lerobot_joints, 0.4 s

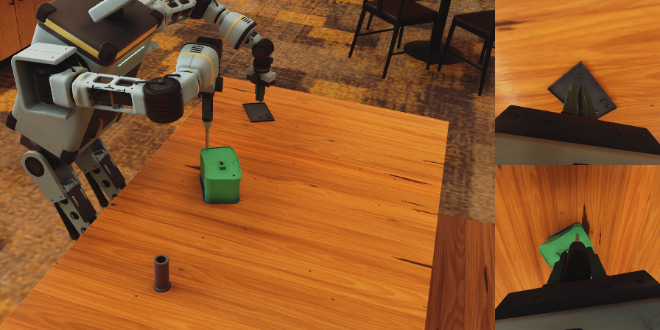R joints 118 7 -86 102 -85 94 -98, 391 46 1007, 0 1 -100, -23 97 1, 34. L joints 114 82 -118 87 91 -63 -105, 406 585 805, 1 0 -100, 94 -34 0, 6. Torso joints 432. Base. Camera 998 -1535 1923, -24 80 -55, 95 32 6
{"right_j1.pos": 117.8, "right_j2.pos": 7.2, "right_j3.pos": -85.5, "right_j4.pos": 102.2, "right_j5.pos": -85.2, "right_j6.pos": 94.0, "right_j7.pos": -98.0, "right_grip.pos": 31, "left_j1.pos": 114.3, "left_j2.pos": 81.9, "left_j3.pos": -117.7, "left_j4.pos": 87.2, "left_j5.pos": 91.5, "left_j6.pos": -62.5, "left_j7.pos": -104.9, "left_grip.pos": 5, "t1.pos": 431.8, "forward.pos": 0.0, "left.pos": 0.0, "turn_left.pos": 0.0}

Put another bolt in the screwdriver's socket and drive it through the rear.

{"right_j1.pos": 117.5, "right_j2.pos": 7.2, "right_j3.pos": -85.8, "right_j4.pos": 102.2, "right_j5.pos": -85.5, "right_j6.pos": 93.8, "right_j7.pos": -97.9, "right_grip.pos": 0, "left_j1.pos": 114.3, "left_j2.pos": 81.9, "left_j3.pos": -117.7, "left_j4.pos": 87.3, "left_j5.pos": 91.5, "left_j6.pos": -62.5, "left_j7.pos": -104.9, "left_grip.pos": 7, "t1.pos": 431.9, "forward.pos": 0.0, "left.pos": 0.0, "turn_left.pos": 0.0}
